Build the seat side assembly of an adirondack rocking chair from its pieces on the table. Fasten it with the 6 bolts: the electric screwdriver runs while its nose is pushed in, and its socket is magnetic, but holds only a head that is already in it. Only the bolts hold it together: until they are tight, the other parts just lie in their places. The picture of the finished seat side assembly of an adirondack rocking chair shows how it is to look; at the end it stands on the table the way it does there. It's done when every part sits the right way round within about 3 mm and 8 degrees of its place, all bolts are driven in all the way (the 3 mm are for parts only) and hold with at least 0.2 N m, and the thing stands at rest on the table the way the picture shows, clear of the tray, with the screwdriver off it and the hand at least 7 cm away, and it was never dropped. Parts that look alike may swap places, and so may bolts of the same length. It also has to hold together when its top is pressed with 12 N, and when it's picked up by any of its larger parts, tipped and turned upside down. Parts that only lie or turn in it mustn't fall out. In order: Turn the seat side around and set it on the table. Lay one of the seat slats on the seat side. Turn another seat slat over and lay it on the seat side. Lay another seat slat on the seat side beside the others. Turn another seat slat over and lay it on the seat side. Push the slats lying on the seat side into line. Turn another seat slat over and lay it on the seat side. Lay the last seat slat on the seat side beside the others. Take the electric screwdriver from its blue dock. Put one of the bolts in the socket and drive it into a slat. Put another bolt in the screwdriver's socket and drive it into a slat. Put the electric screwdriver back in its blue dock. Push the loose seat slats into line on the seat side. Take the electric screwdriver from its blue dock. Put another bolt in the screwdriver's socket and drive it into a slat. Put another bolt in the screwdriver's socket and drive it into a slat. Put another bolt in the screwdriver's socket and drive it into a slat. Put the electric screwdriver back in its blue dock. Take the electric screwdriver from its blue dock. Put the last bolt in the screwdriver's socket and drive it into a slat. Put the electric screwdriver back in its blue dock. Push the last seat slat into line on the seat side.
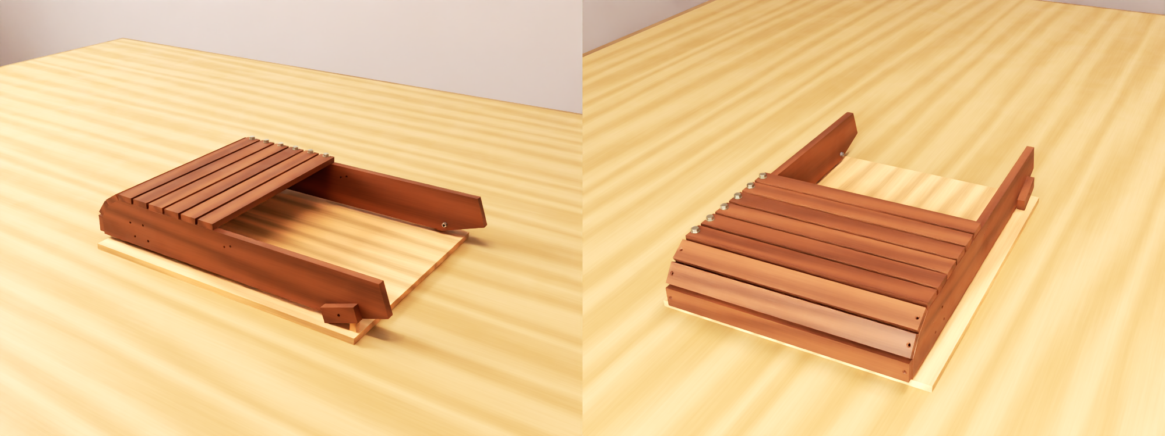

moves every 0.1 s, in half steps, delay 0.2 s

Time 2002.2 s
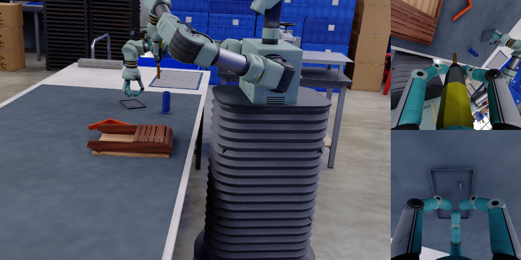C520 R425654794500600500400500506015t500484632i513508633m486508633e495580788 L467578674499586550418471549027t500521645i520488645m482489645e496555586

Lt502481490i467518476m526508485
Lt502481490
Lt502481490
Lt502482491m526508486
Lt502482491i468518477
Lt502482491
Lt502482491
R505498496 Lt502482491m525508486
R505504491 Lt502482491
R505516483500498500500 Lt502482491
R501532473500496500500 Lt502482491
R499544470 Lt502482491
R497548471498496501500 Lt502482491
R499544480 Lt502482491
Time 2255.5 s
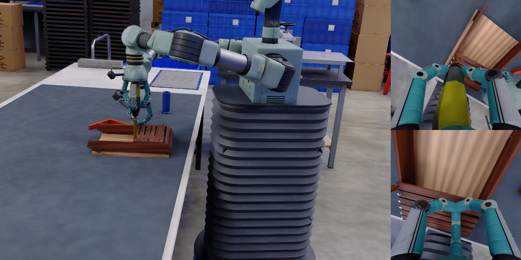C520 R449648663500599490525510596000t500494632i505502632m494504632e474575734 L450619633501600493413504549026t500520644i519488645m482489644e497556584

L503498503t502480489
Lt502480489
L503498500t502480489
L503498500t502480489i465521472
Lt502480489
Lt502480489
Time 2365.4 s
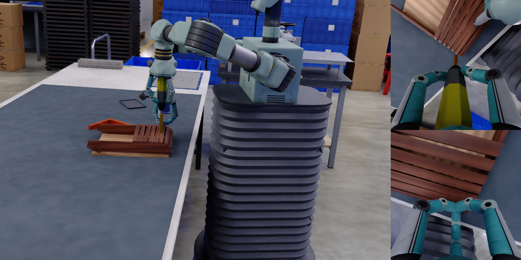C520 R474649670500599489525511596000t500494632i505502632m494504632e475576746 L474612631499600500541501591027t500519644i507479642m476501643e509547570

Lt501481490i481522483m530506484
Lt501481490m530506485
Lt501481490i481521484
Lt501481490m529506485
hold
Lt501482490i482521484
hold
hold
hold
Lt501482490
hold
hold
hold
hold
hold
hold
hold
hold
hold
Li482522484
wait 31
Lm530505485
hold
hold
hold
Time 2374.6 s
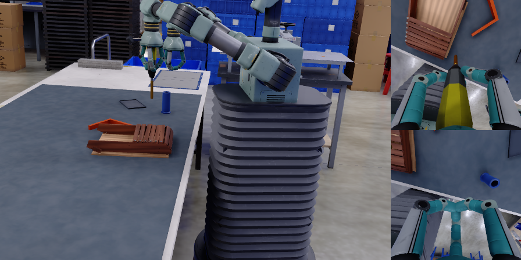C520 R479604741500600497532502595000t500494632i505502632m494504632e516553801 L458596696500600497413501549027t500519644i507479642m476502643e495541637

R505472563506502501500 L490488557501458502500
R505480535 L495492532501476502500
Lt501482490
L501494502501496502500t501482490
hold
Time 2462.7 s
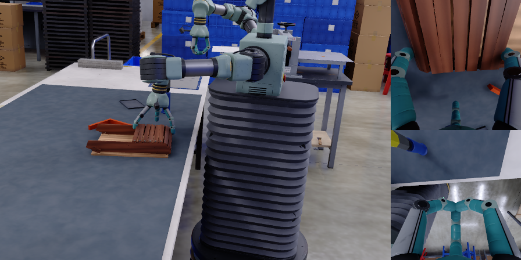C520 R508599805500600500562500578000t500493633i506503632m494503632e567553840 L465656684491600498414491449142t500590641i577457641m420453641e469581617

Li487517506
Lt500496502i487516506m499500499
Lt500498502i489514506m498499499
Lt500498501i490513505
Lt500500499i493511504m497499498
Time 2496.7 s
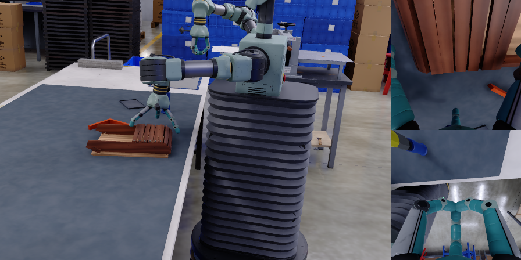C520 R507599805500600500562500578000t500493633i506503632m494503632e567553840 L465657685489599500414491449142t500608628i595446629m408446631e469582616

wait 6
Lt500498502i497501502m500501500
Li497502503m503502503
Lt500494504i491505507m509505507
Lt500487507i483510512m519511512
Lt500481510i475514515m527515514
Lt500501500i503498497m495497496
L502498499t500508496
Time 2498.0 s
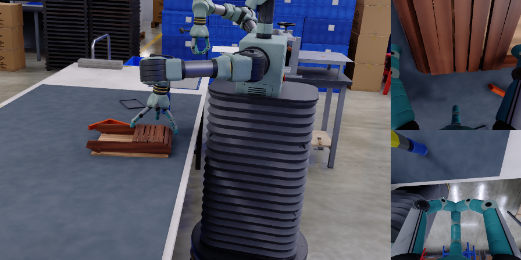C520 R507599805500600500562500578000t500493633i506503632m494503632e567553840 L465657685489599500414491449142t500598634i583452638m420454640e469582616

Lt500511494i513493490
Lt500505497i506497495
Lt500501500
Lt500497503i497502502m501501501
Lt500495504i496502503m502502502
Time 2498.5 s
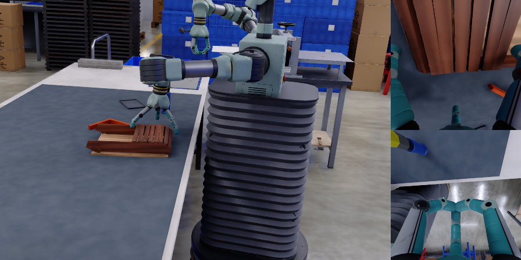C520 R507599805500600500562500578000t500493633i506503632m494503632e567553840 L465657685489599500414491449142t500604631i590448633m411449634e469582616

Lt500490506i490506507m509506506
Lt500484508i481511511m519511510
Lt500478510i472516512m528516512
Lt500504498i504497497m496497497
Lt500507497i508496495
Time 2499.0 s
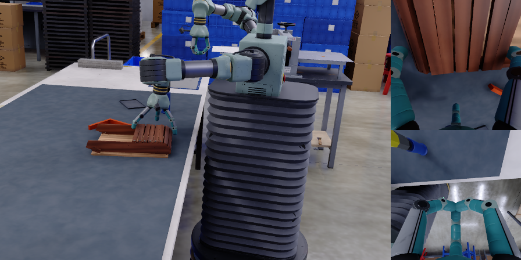C520 R507599805500600500562500578000t500493633i506503632m494503632e567553840 L465657685489599500414491449142t500593638i579454640m423456641e469582616

Lt500508496i510496494
Li506498497
Lt500500499i501500500
Lt500497502i497502502m501501501
hold
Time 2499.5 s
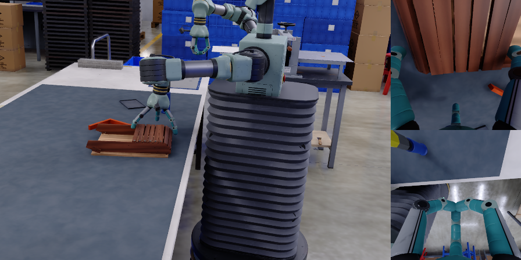C520 R507599805500600500562500578000t500493633i506503632m494503632e567553840 L465657685489599500414491449142t500600635i586450635m416451636e469582616

Lt500497502
hold
Lt500497502i498501502m502501502
Lt500497502i496502503m505503503
Lt500489505i486508507m515508507
Lt500482507i476514509m524514509
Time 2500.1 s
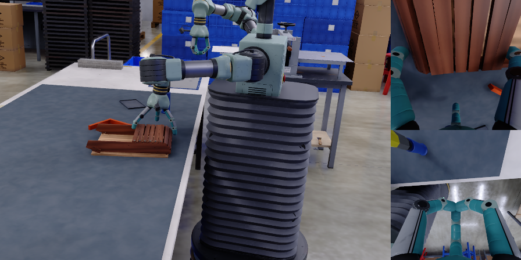C520 R507599805500600500562500578000t500493633i506503632m494503632e567553840 L465657685489599500414491449142t500595638i582453639m418453639e469582616

Lt500485506i482511507m518510507
Lt500500501i502500500m491495497
Li504501500
Lt500499502i503502501m486492495
L504500499500498500500t500497503i501503502
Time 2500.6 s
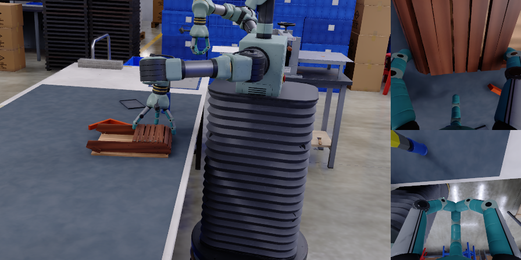C520 R507599805500600500562500578000t500493633i506503632m494503632e567553840 L465657685489599500414491450142t500593640i579452640m427458644e469582616

Lt500496503i499503502
Lt500494503i498503502
Lt500493504i497503502
Li495503503m501501501
Lt500492504i491505505m503502502
Lt500489504i486507506m508505504
Lt500494503i496502502m500500501
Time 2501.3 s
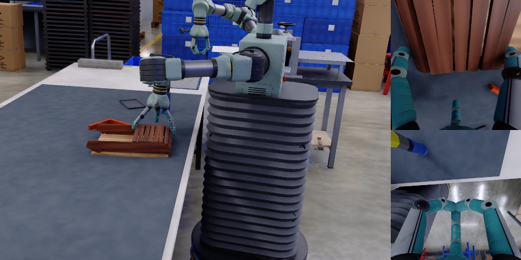C520 R507599805500600500562500578000t500493633i506503632m494503632e567553840 L465657685489599499414490449142t500594640i580454641m423456642e469582617

Lt500494503m498499499
Lt500493504i497503502
Lt500492504
Lt500491505i495504503
Lt500490505
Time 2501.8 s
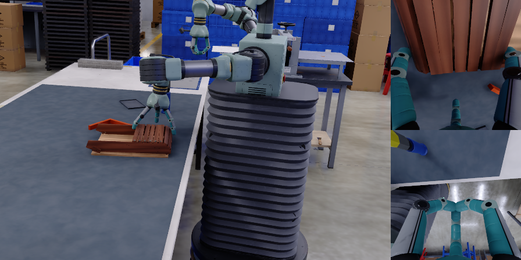C520 R507599805500600500562500578000t500493633i506503632m494503632e567553840 L465657685489599499414490449142t500593640i579453641m423456643e469582617

Lt500490505i494505503
Lt500489505i494506504
Lt500489505i493506504
Lt500488505i493507504
Lt500488505i492507505
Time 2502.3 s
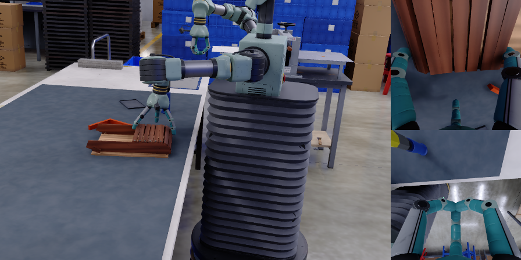C520 R507599805500600500562500578000t500493633i506503632m494503632e567553840 L464657685489599499414490449142t500592641i579453641m423456643e469582617

Lt500487505i492508505
Lt500487505i491509505
Lt500487505i491509506
Li490510506
Lt500487505i489511506
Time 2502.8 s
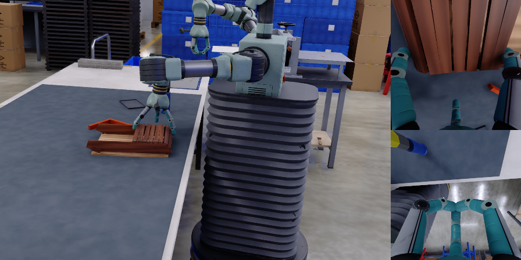C520 R507599805500600500562500578000t500493633i506503632m494503632e567553840 L464657685489599499414490450142t500590642i580453641m423456643e469582617

Lt500487506i488511507
Li488512507
Li487513507
Lt500486506
Li486514508
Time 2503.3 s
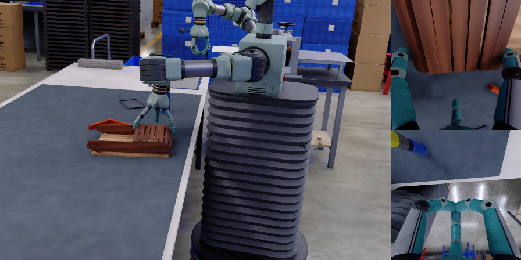C520 R507599805500600500562500578000t500493633i506503632m494503632e567553840 L465657685490599499414491450142t500590642i579453641m423456643e469582617

hold
Lt500485506i485515508
hold
Li484516508
Lt500484506
Li483517508
Li483518509
Lt500484507
Lt500483507i482519509
hold
Li481520509
Lt500482507
Li480521509
hold
Li480522509
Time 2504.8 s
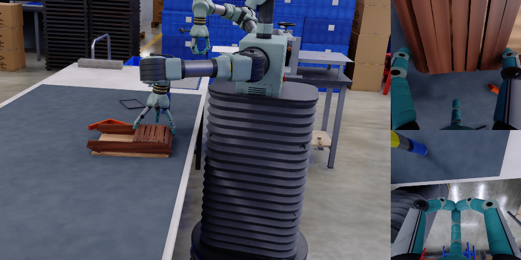C520 R507599805500600500562500578001t500491634i507504633m493505633e567553840 L465657685490599499414491449142t500589643i579453641m423456643e469582617

Li479522509
Lt500484506
L502502499i479523509
Lt500486505i479522509
Li479523509
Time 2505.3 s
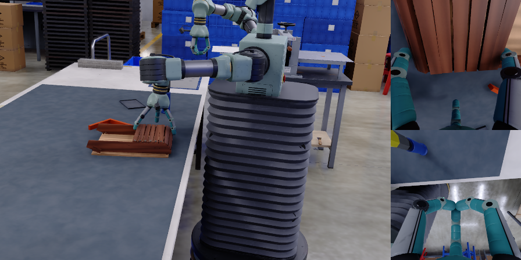C520 R508599805500600500562500578002t500491634i508504633m493504633e567553840 L465657685490599499414491449142t500587643i578454642m423456643e469582617

Lt500490504
hold
Lt500491503i479522509
Lt500491503i478522509
Lt500491503
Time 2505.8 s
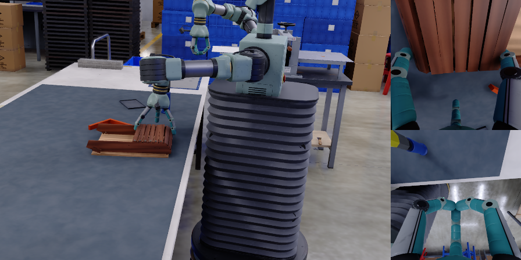C520 R508599805500600500562500578000t500493632i506503632m495503632e567553840 L465657685491600499414491449142t500587644i578455642m423456643e469582617

hold
Lt500491504
Lt500492504
Lt500493504
Lt500494503
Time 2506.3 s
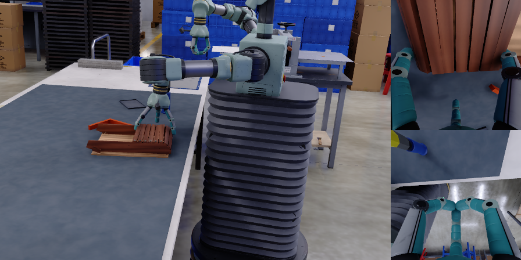C520 R508599805500600500562500578002t500491634i508504633m493505633e567553840 L465657685491600499414492449142t500587643i577456643m423456643e469582617

hold
Ri487493490
Lt500494502i480520507
hold
Li480519507
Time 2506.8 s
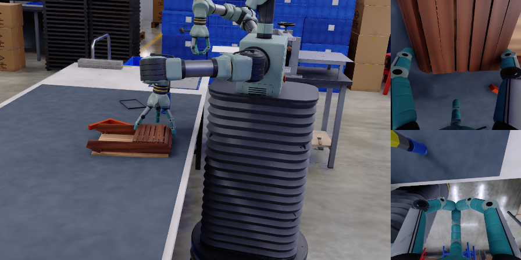C520 R508599805500600500562500578000t500493632i506503632m495504632e567553840 L465657685491600499414492449142t500589643i576457643m423456643e469582617

hold
hold
Li481518508
Li481517508
hold
Lt500494503
Li481517507
Li481516507
Li482516507
hold
Li482515507
hold
hold
Li483515507
hold
Li483514507
hold
hold
Li484514507
hold
hold
Li484513507
hold
hold
Lt500495502
Li485513506
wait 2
Lt500497501i493505503m502501501
Lt500494503i491505505m507504504
Lt500490504i485508506m513507505
Lt500486505i479513508m518510506
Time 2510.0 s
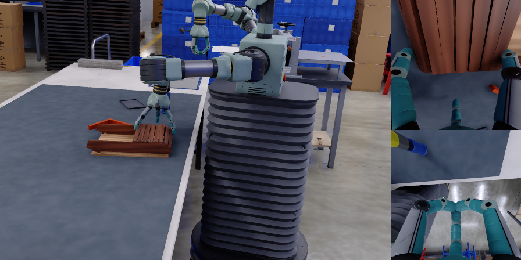C520 R508599805500600500562500578000t500493632i506503632m495504632e567553840 L465657685491600499414491449142t500588643i577455642m425457644e469582617

Lt500501500i498502501m496497498
Li499503502
hold
Li497505503m495497498
hold
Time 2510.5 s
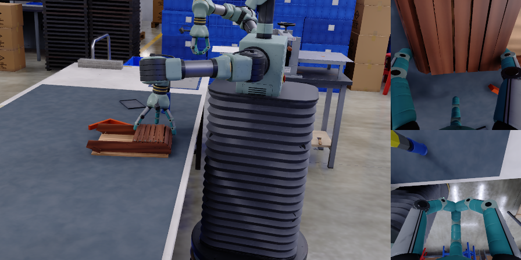C520 R507599805500600500562500578000t500493632i506503632m495504632e567553840 L465657685490600499414491449142t500589643i579454642m426457644e469582617

Lt500498501i495506503
Lt500497501i494506503
Li494506504
Lt500497501i493506504
Lt500497501i493507504
Li492507505
Li492508505
Lt500497502i491508505
hold
Li490509505
Lt500496502
Li490510506
Li489510506
Lt500495502
Li488511506
hold
Li487511506
Lt500495502i487512506
hold
Li487512506
Li486513507
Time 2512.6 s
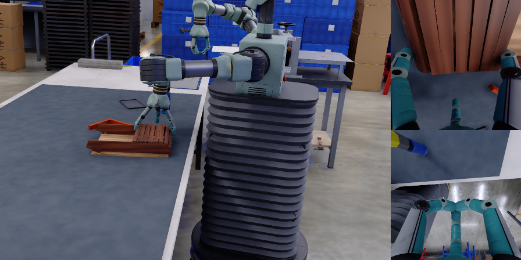C520 R508599805500600500562500578000t500493632i506503632m495504632e567553840 L465657685490600499414491449142t500588643i577455642m425456644e469582617

Lt500494502
hold
Li485514507
Lt500494503
hold
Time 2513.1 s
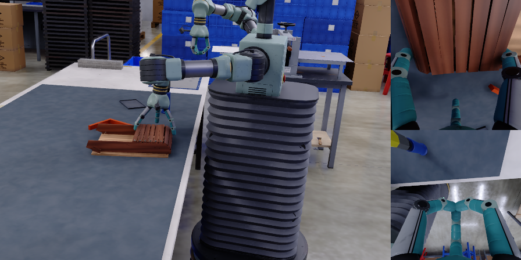C520 R507599805500600500562500578000t500493632i506503632m495504632e567553840 L465657685490600499414491449142t500588643i577455642m425456644e469582617

Lt500493504i484515508
Lt500492504
Lt500491504i483516508
hold
Lt500490504
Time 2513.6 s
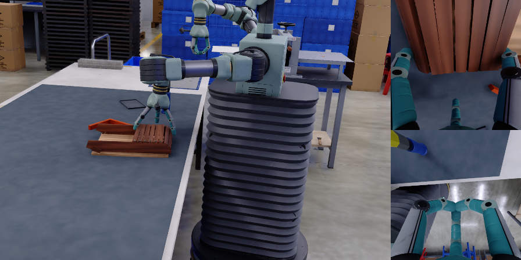C520 R508599805500600500562500578000t500493632i506503632m495504632e567553840 L465657685490600499414491449142t500589643i577455643m425456644e469582617

Li482517508
hold
Lt500490505i482518508
Lt500489505i481518508
hold
Li481519508
Lt500488505i480519508
hold
Lt500487505i480520508
hold
Lt500486505i480521508
Li479521508
hold
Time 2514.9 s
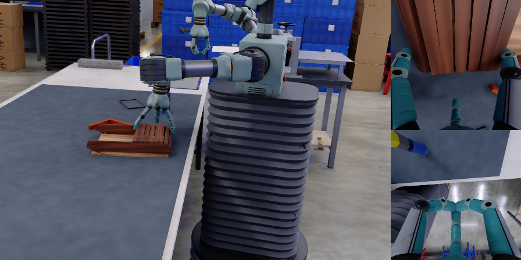C520 R508599805500600500562500578000t500493632i506503632m495504632e567553840 L465657685490600499414491449142t500588643i577455643m425456644e469582617

Lt500486505i479522508
Li478522508
hold
Lt500486505i478523508
hold
Li477523509
Lt500485506i477524509
hold
hold
Li476525509
Lt500484506
hold
Li476526509
Li475526509
hold
Lt500483506i475527509
hold
Li474527509
Li474528509
Lt500483507
hold
Lt500482507i473529509
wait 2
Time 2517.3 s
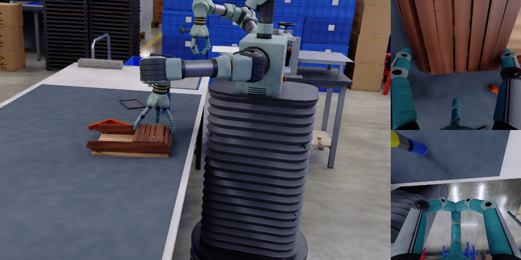C520 R508599805500600500562500578000t500493632i506503632m495504632e567553840 L465657685490600499414491449142t500588643i577455643m425456644e469582617

hold
Li472530509
hold
hold
Lt500482506i472530509
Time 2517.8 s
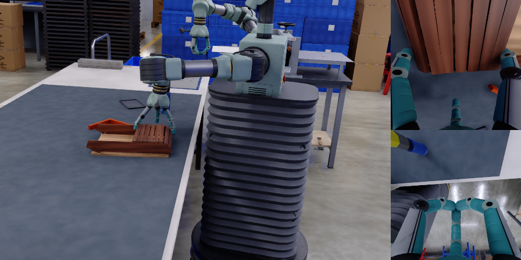C520 R508599805500600500562500578002t500491634i508504633m493505633e567553840 L465656685490600499414491449142t500588644i576455643m425456644e469582617

Li473530508
Lt500485505
Lt500494503
Lt500499501
Lt500499501
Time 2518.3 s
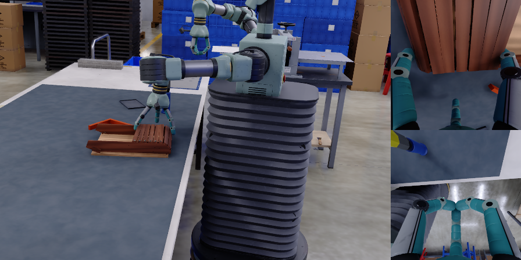C520 R508599805500600500562500578002t500491634i508504633m493505633e567553840 L465657685491600499414492449142t500588644i576456644m425456644e469582617

Lt500497501
Lt500495502i476524506
Lt500494503i477522506
Lt500492504i479521506
Lt500491504i480519506
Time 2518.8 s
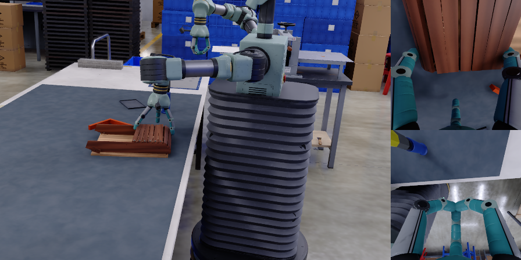C520 R508599805500600500562500578000t500493632i506503632m495504632e567553840 L466656685492600499415492449142t500592641i571462646m425456644e469582617

Lt500490504i480518506
Lt500490504i481517506
Lt500492503i483516505m498499499
Lt500492503i484515505
Lt500492503i485514505
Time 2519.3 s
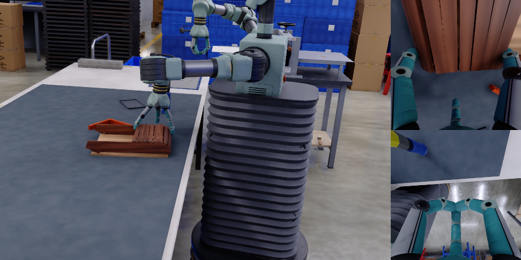C520 R508599805500600500562500578000t500493632i506503632m495504632e567553840 L465656685491600498415492449142t500590642i572461646m424456644e469582617

Lt500492503i486513504
Lt500492503i487512504
Li488511504
Lt500492504i489511505
Li489510505
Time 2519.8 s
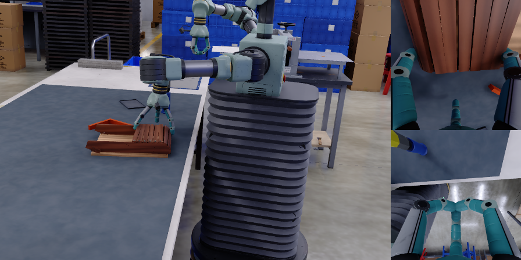C520 R508599805500600500562500578000t500493632i506503632m495504632e567553840 L465656685491600499415491449142t500589642i573459645m423455643e469582617

Li490510504
Li490509505
Li491508504
Lt500491504i492508504
Lt500494503i494507503m498499499
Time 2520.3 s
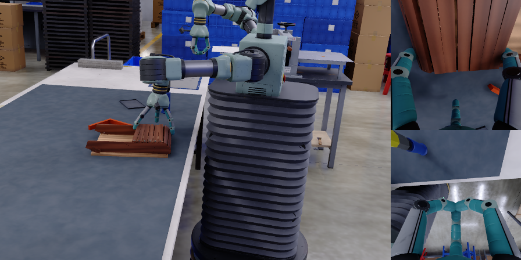C520 R507599805500600500562500578000t500493632i506503632m495504632e567553840 L465656685490600499415491449142t500589642i574458644m423455643e469582617

Lt500494502i495506502m498499498
Li496505502
Lt500494502i496505502
Lt500495502i497504502
Li498504502
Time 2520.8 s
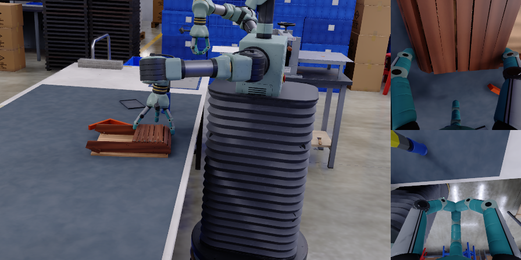C520 R507599805500600500562500578000t500493632i506503632m495504632e567553840 L464657685490599499414491449142t500589642i575457643m421454641e469582617

Lt500498501i500502500m498499499
Lt500498500i501502500
Lt500499500i501501499
Lt500499500i502501499
Lt500502499i503499498m498499498
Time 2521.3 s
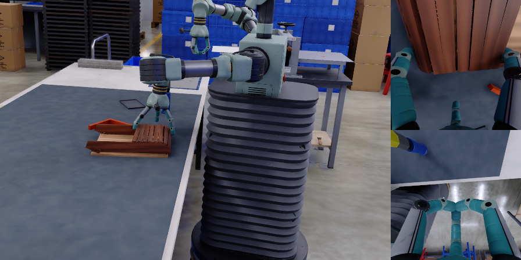C520 R507599805500600500562500578000t500493632i506503632m495504632e567553840 L465657685490599499414491449142t500590641i577457642m420453640e469582617

Li504498497
Li504497498
Li503497498
Lt500502498i503496497m498499498
hold
